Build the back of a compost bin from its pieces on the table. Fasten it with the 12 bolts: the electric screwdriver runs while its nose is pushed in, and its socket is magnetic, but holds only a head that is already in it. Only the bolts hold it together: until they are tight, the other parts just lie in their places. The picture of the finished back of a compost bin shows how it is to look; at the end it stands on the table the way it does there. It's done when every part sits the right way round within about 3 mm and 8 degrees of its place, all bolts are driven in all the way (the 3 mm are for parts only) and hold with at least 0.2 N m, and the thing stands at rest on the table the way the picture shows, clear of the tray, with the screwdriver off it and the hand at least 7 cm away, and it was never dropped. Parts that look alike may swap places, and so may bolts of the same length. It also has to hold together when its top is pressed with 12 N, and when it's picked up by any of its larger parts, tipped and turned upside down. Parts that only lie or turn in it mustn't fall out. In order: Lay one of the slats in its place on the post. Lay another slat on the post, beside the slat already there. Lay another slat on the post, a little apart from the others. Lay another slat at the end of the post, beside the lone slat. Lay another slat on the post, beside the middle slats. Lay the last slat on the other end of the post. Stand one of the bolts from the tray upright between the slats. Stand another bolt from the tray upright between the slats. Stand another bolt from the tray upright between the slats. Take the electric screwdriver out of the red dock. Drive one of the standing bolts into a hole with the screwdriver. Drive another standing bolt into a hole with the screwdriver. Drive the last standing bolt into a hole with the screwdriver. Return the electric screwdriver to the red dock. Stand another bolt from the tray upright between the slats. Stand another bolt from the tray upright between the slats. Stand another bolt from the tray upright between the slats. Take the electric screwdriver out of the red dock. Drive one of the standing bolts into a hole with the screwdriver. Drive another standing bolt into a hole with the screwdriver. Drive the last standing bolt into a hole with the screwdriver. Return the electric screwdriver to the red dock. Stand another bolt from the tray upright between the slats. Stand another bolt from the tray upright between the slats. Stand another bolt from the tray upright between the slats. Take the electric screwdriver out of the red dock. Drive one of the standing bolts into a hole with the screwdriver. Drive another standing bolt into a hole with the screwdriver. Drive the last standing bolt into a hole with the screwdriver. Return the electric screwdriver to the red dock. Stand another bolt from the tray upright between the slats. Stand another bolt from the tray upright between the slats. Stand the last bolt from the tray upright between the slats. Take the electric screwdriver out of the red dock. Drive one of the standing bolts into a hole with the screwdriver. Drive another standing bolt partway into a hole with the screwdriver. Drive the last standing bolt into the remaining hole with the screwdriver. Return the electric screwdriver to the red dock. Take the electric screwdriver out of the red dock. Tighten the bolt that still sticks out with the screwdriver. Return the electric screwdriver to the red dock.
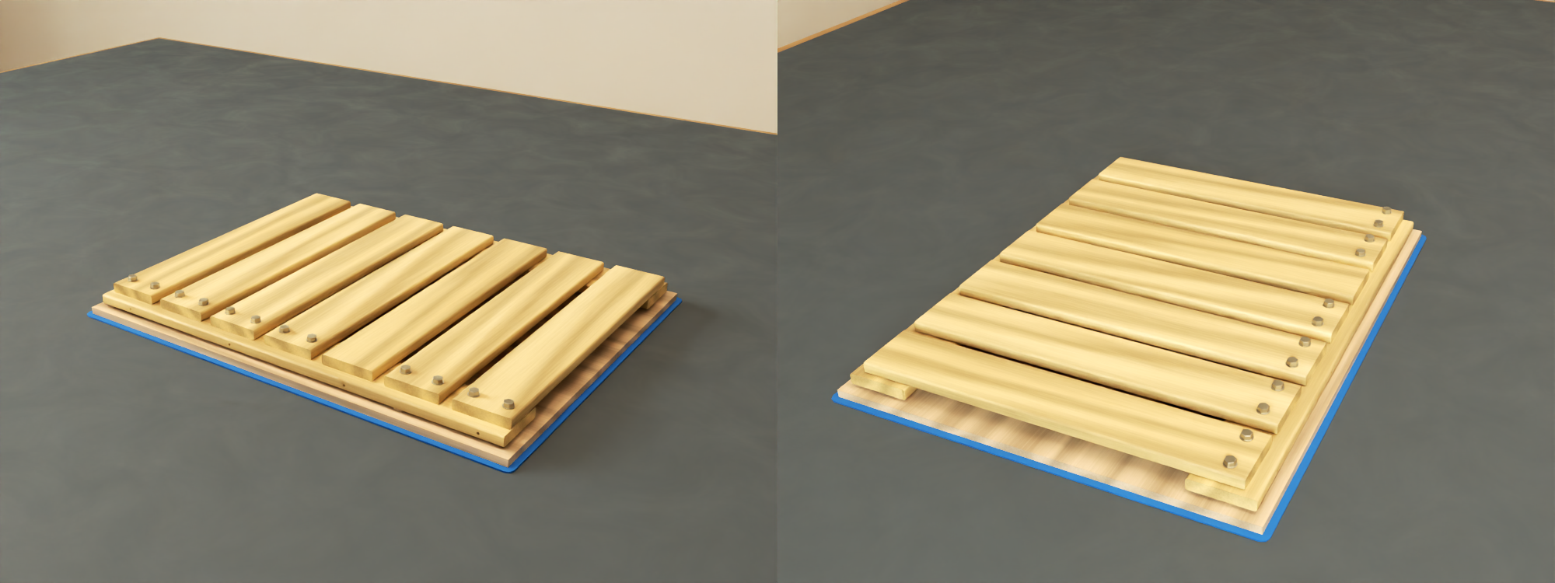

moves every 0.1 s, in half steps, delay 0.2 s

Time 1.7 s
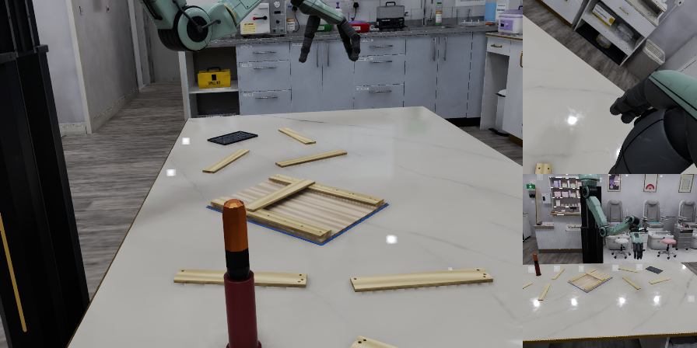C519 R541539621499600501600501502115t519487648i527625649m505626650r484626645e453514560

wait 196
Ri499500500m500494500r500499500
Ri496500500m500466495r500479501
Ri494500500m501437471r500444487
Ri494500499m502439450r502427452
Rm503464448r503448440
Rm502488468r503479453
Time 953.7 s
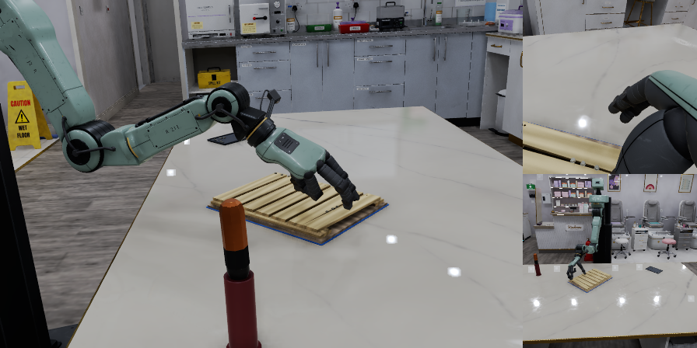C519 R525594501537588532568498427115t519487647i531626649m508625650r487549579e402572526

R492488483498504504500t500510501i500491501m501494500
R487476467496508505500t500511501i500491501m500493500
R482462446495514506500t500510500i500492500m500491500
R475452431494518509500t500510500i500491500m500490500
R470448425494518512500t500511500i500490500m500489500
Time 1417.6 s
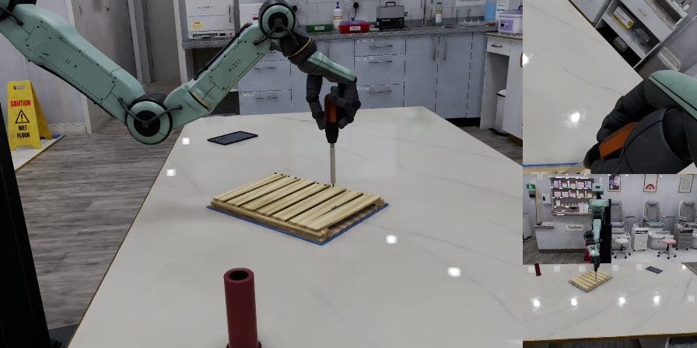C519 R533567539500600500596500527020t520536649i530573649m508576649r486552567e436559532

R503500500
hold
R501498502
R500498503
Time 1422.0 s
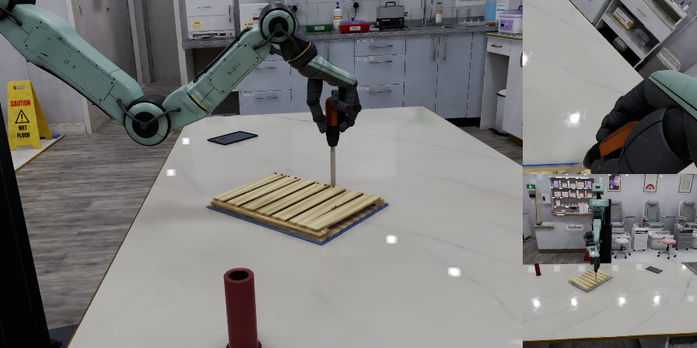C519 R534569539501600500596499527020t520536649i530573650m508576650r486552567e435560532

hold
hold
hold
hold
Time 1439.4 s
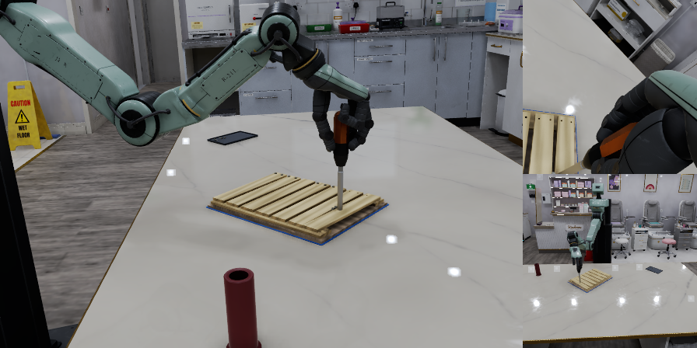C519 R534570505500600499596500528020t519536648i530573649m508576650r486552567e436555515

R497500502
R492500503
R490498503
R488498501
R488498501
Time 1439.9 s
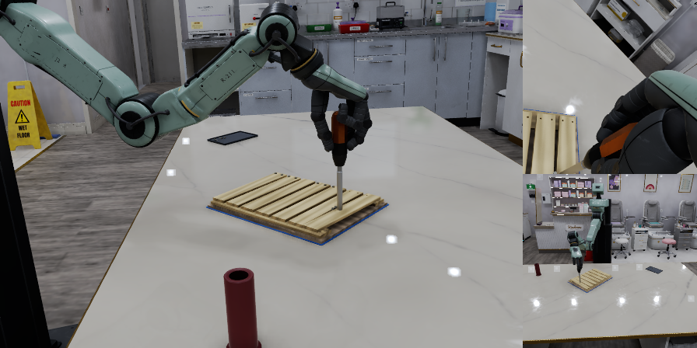C519 R532570505500600499596500528020t519536648i530573649m508576650r486552567e435556515

R487498500
R486498495
R488498491t503538484
R490498490
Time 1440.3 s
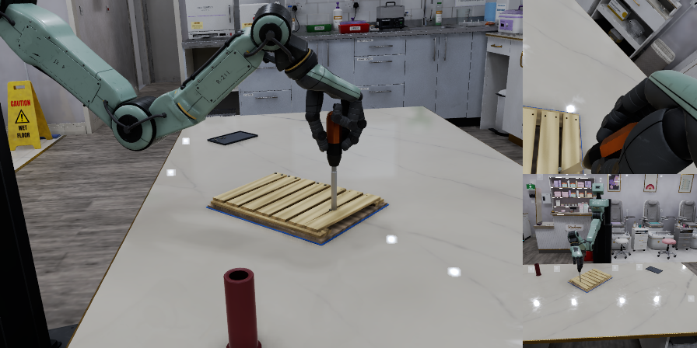C519 R529570505500600499596500528020t519536648i530573649m508576650r486552567e433558515

R490500490
R492500489m499479490
R492500489
R494496492
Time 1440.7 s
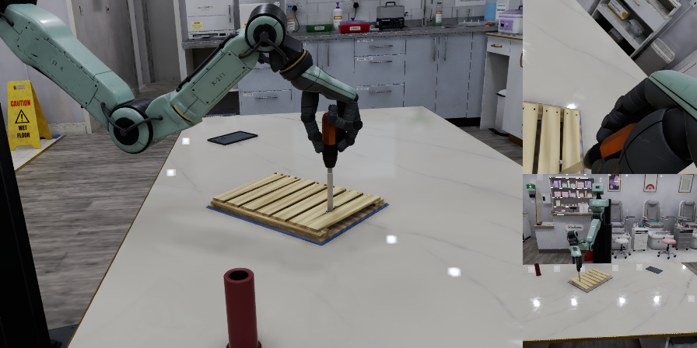C519 R527570503500600499596500528020t519536648i530573649m508576650r486552567e432559514

R496490495
R500482497
R502474496
R501472492
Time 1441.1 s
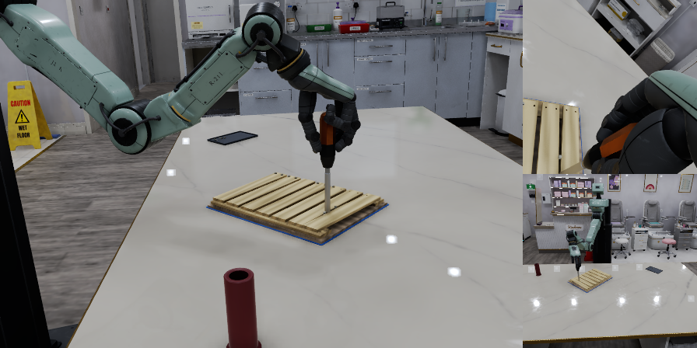C519 R527568502500600500596500528020t519536648i530573649m508576650r486552567e432558513

R500470487
R500476487
hold
hold
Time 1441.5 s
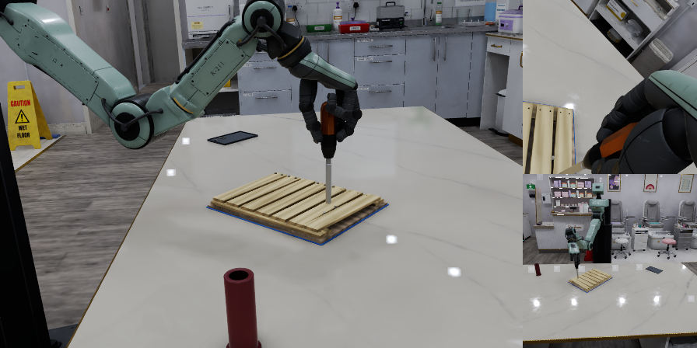C519 R527562499500600499596500528020t519536648i530573649m508576650r486552567e435555511

hold
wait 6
Ri497481493
hold
hold
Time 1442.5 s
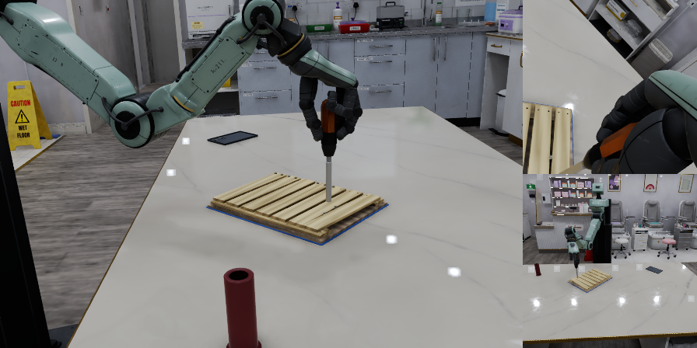C519 R527562499500600499596501528020t519536648i530573649m508576650r486552567e435555511

Ri497481492
hold
hold
hold
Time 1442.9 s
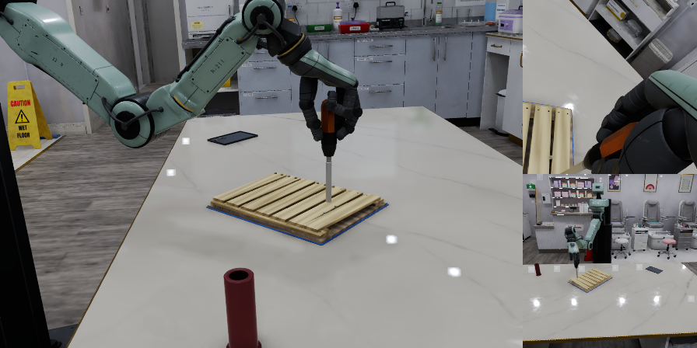C519 R527562499500600499596501528020t519536648i530573649m508576650r486552567e435555511

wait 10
R497500502
R492510506
R490518510
R492518509
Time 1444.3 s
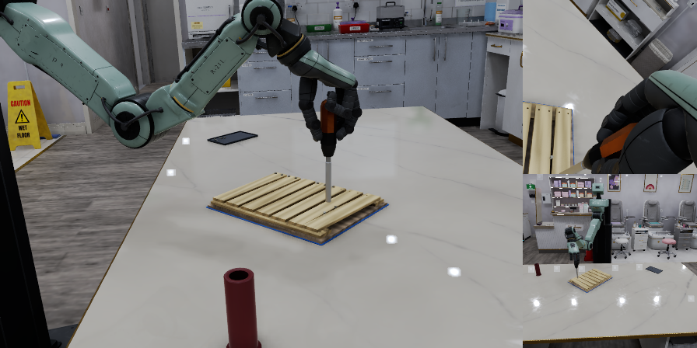C519 R526563500500600499596501528020t519536648i530573649m508576650r486552567e434556511

R494514505
R496512501
R498506501
R500502500
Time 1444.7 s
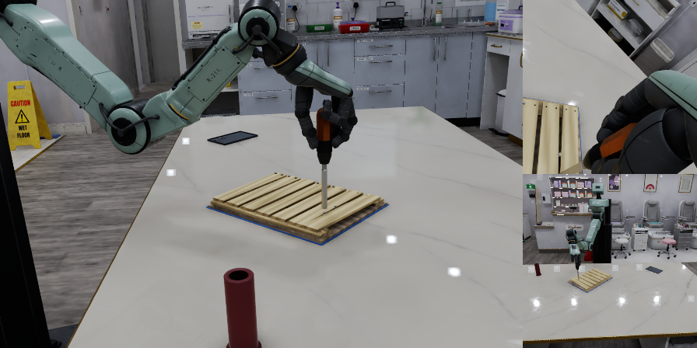C519 R525567501500600499596501528020t519536648i530573649m508576650r486552567e432559512

R500500500
R500500500
hold
Ri498482493
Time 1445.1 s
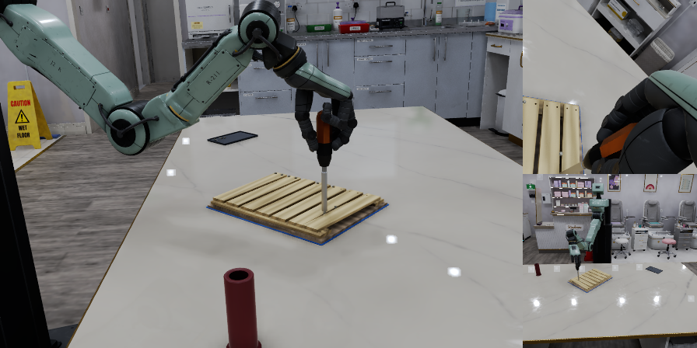C519 R525568501500600499596500528020t519536648i530573649m508576650r486552567e431559513

hold
hold
Ri496482493
hold
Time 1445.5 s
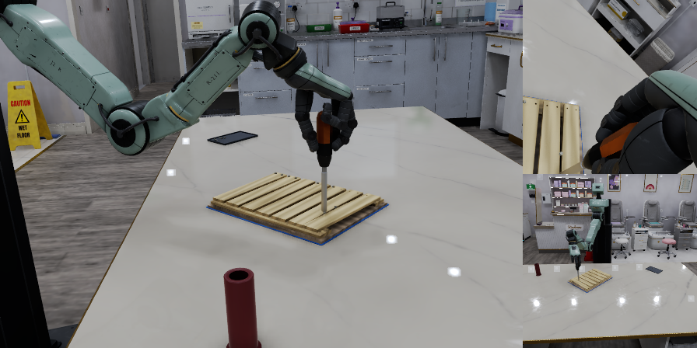C519 R525568501500600499596501528019t519536648i531573649m508576650r486552567e431559513

Rt505539484
hold
hold
hold
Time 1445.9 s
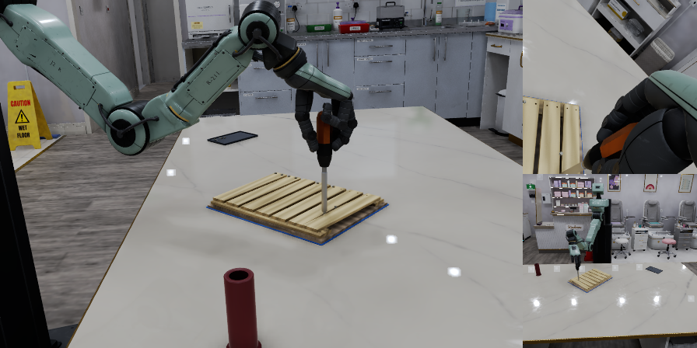C519 R525568501500600499596501528020t519536649i530573649m508576650r486552567e431559513

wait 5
Rt504539483
hold
hold
Ri498482493
hold
hold
hold
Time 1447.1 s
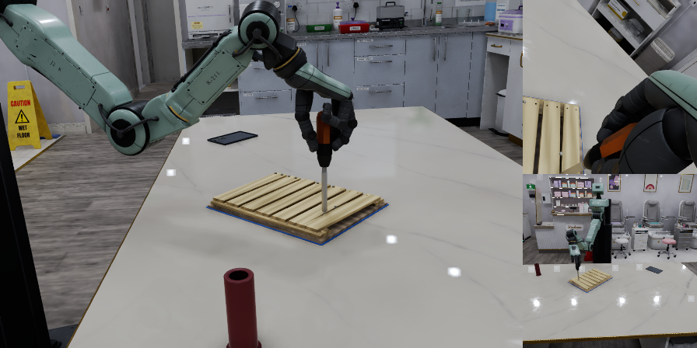C519 R525568501500600499596501528020t519536649i530573649m508576650r486552567e431559513

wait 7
Rt505539484
hold
Rt505539483
hold
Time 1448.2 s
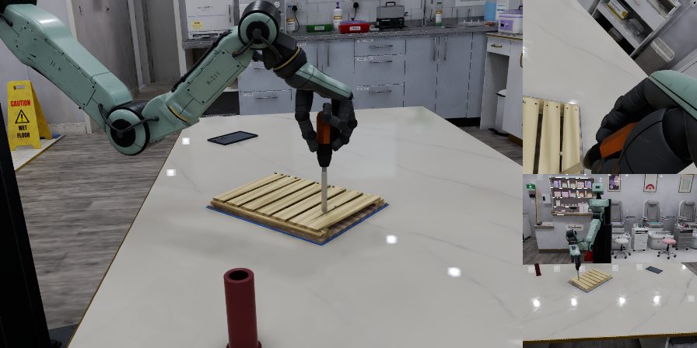C519 R525568501500600499596501528020t519536649i531573649m508576650r486552567e431559513

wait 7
R498502501
R498506501
R500508500e502510499
hold
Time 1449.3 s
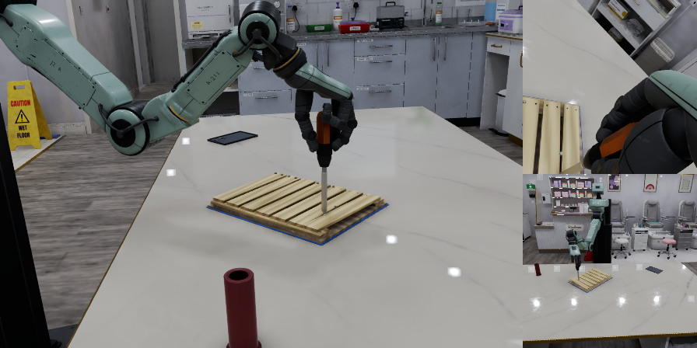C519 R525569501500600499596500528020t519536648i531573649m508576650r486552567e431560513

hold
hold
hold
hold
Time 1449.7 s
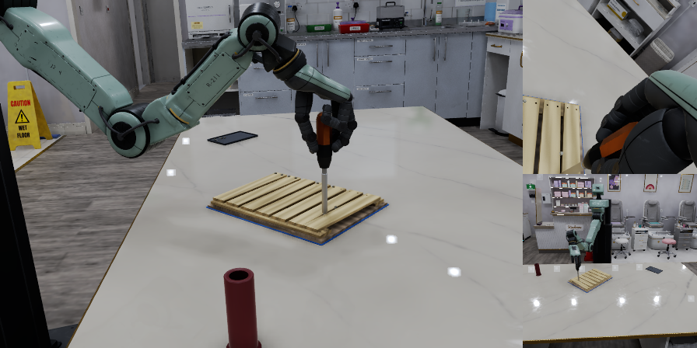C519 R525569501500600499596500528020t519536648i531573649m508576650r486552567e431561513

hold
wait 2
Rt505539483
R498506501
hold
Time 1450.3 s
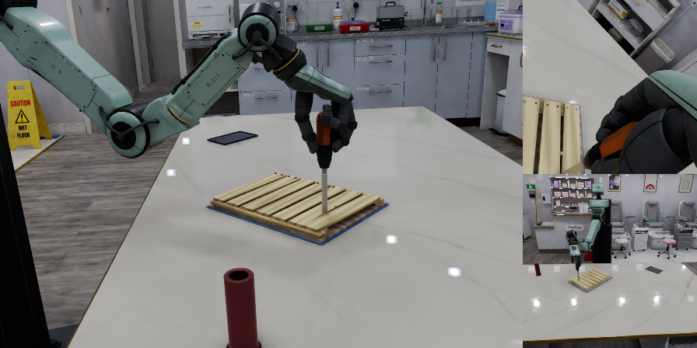C519 R525569501500600499596500528020t519536648i531573649m508576650r486552567e431561513

hold
R501508502
hold
R500508500
hold
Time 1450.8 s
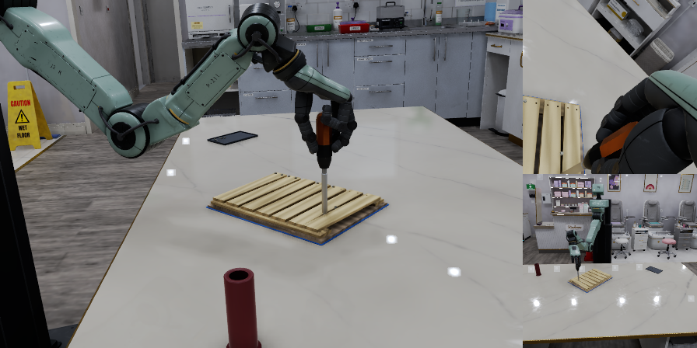C519 R525569501500600499596500528020t519536648i531573649m508576650r486552567e431561513

hold
R498510501
hold
R500510500t506539483
hold
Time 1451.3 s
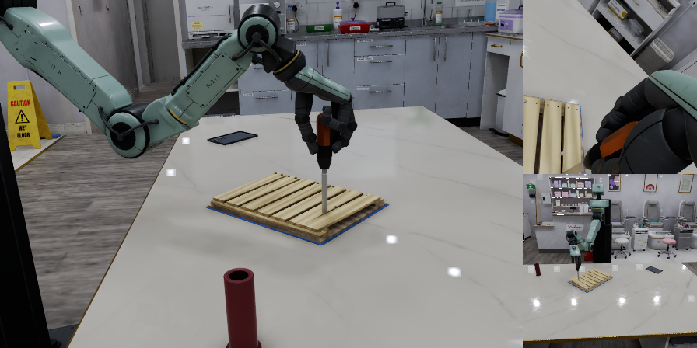C519 R525570501500600499596500528020t519536648i531573649m508576650r486552567e431561513

hold
hold
hold
R500502500
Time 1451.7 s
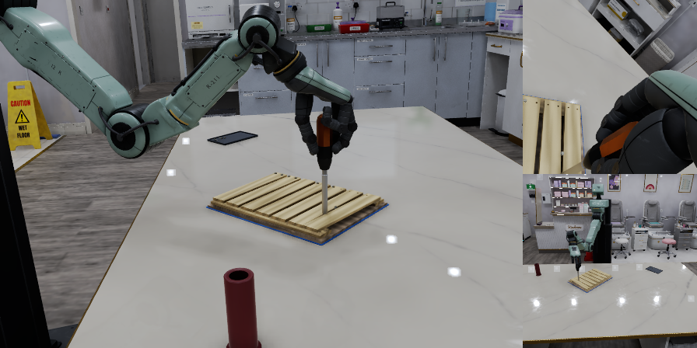C519 R525570501500600499596500528020t520536648i531573649m508576650r486552567e431561513

R500496503
R502496506
R506494508
R506490508
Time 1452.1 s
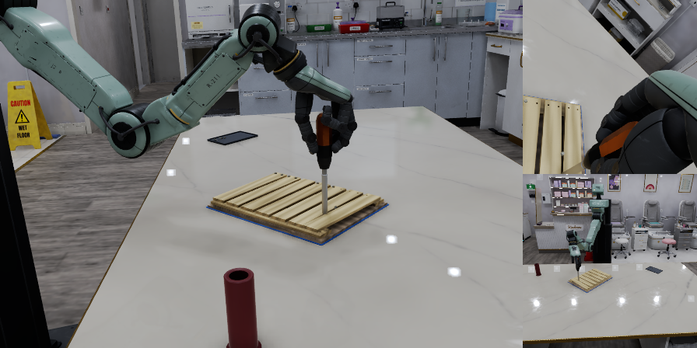C519 R525569502500600499596501528020t520536649i531573649m508576650r486552567e432561513

R505484506t504539483
R502478503
R502472499
R505472496
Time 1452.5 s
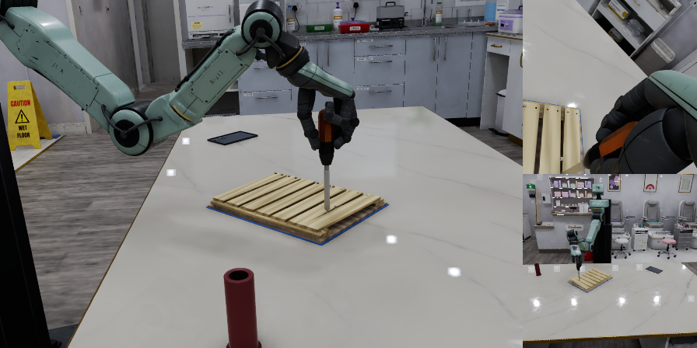C519 R526567503500600499596501528020t521536649i531573649m508576650r486552567e433559513

R514478495
R514484495
hold
Rt503539483
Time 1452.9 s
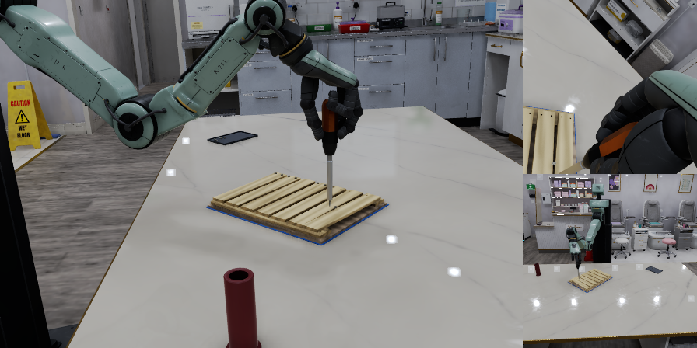C519 R528562502499600499596501528020t521536649i531573649m508576650r486552567e436555512

hold
hold
hold
hold
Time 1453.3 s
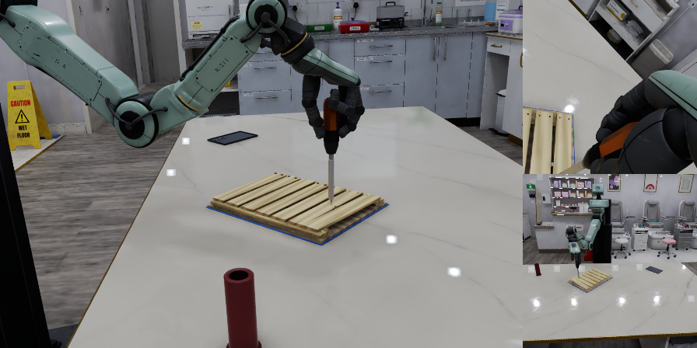C519 R528562502500600499596501528020t520536649i531573649m508576650r486552567e436555512

hold
hold
hold
hold
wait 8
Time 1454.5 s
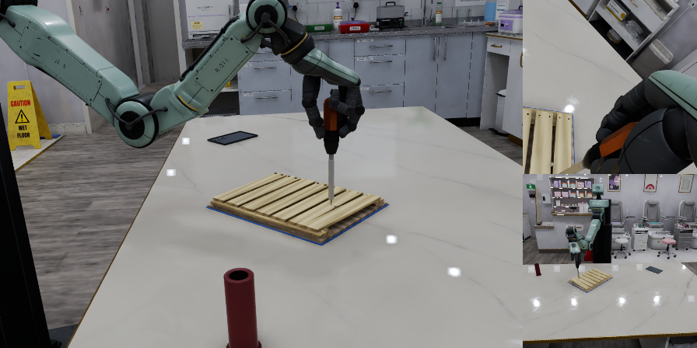C519 R528562502500600499596501528020t520536649i531573649m508576650r486552567e436555512

hold
hold
Rt503539483
hold
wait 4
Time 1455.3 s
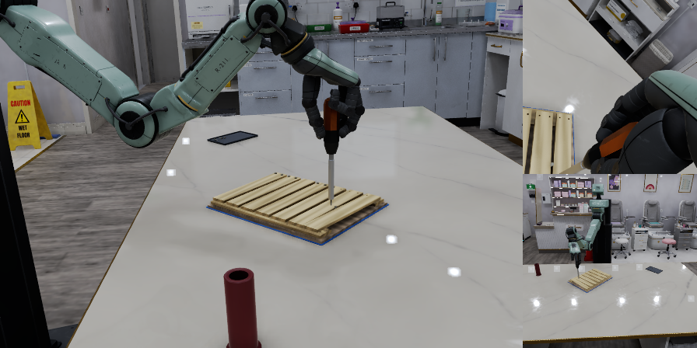C519 R528562502500600499596501528020t520536648i531573649m508576650r486552567e436555512

hold
hold
R501498504
R506498521
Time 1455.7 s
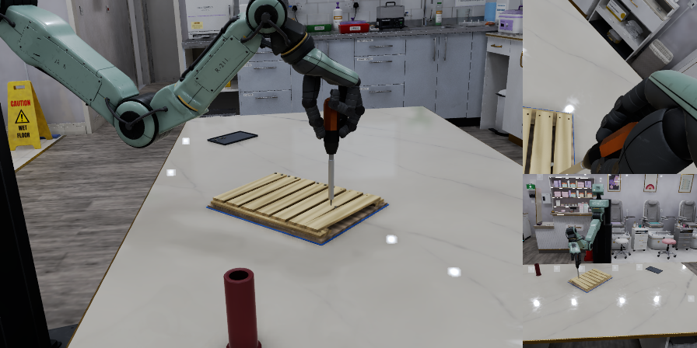C519 R528562502500600499596501528020t520536648i531573649m508576650r486552567e436555512

R509498541
R516498561499500498500
R521500574
R522500579497500500500
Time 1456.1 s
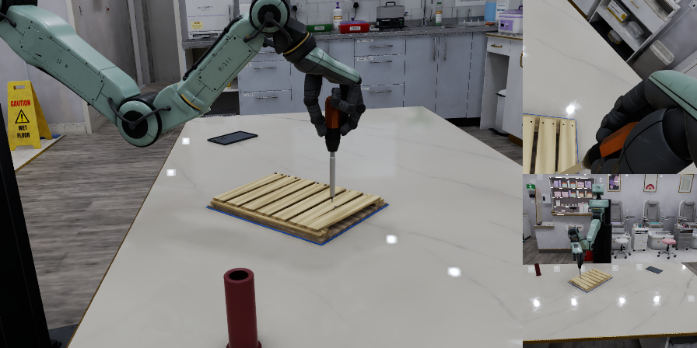C519 R531562510500600499596500528020t520536648i531573649m508576650r486552567e437556517

R525500579
R524498577499500498500
R519498568
R513498553
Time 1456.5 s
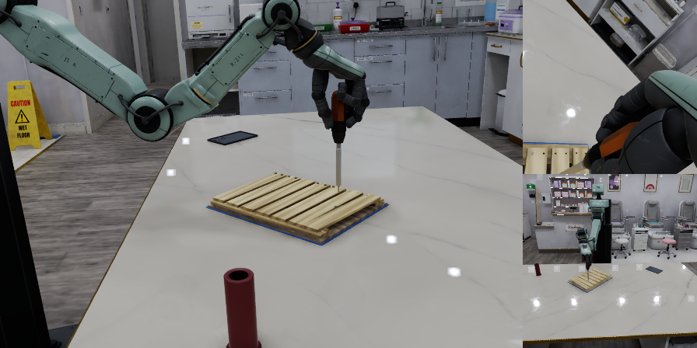C519 R536563528500600498596501528020t520536648i531573649m508576650r486552567e440555526

R508498534
R505498516
R501498504
hold
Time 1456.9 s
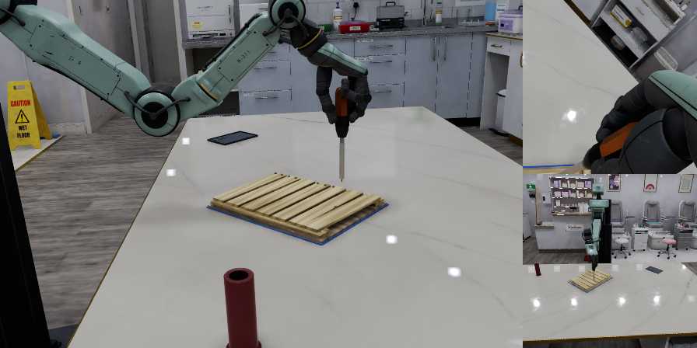C519 R539563536500600498596500527020t520536648i531573649m508576650r486552567e441555531

hold
hold
hold
hold
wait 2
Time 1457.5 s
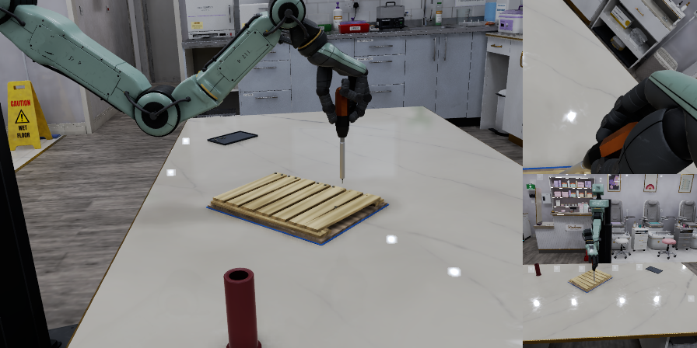C519 R539563536501600498596500528020t520536648i531573649m508576650r486552567e441555531

hold
hold
hold
hold
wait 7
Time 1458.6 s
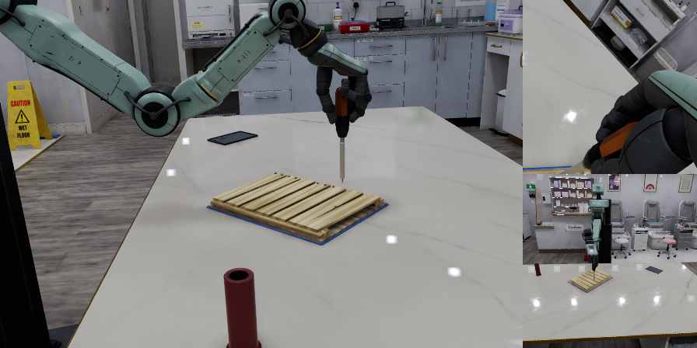C519 R539563536501600498596500528020t520536648i531573649m508576650r486552567e441555531

hold
hold
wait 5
Ri497483493
hold
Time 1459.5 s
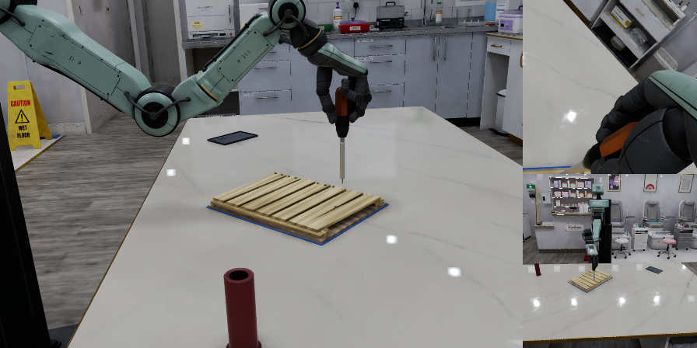C519 R539563536501600498596500528020t520536648i531573649m508576650r486552567e441555531

hold
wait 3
R499500498
R497504500
R496508501
